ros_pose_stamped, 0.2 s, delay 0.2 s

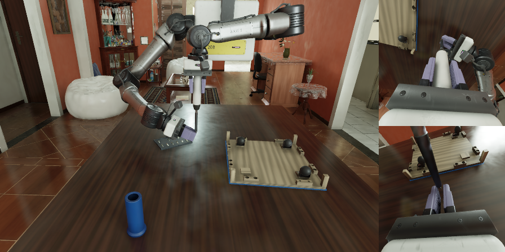R 482 -155 86, 16 92 -37, 99 -17 0, 10. L 487 -141 270, 0 -1 -100, 0 -100 1, 30. Base. Camera 1295 -159 466, -92 -1 -39, -1 100 1
right_pose: {position: {x: 0.4820, y: -0.1550, z: 0.0855}, orientation: {x: -0.632, y: -0.534, z: -0.430, w: 0.361}}
right_gripper: {position: 0.0104}
left_pose: {position: {x: 0.4868, y: -0.1406, z: 0.2699}, orientation: {x: 1.000, y: 0.000, z: -0.001, w: 0.003}}
left_gripper: {position: 0.0300}
base: {forward: 0.0000, left: 0.0000, turn_left: 0.000}

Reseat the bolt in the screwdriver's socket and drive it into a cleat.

right_pose: {position: {x: 0.4821, y: -0.1551, z: 0.0856}, orientation: {x: -0.632, y: -0.534, z: -0.430, w: 0.361}}
right_gripper: {position: 0.0004}
left_pose: {position: {x: 0.4886, y: -0.1414, z: 0.2709}, orientation: {x: 1.000, y: 0.000, z: -0.001, w: 0.003}}
left_gripper: {position: 0.0011}
base: {forward: 0.0000, left: -0.0001, turn_left: 0.000}
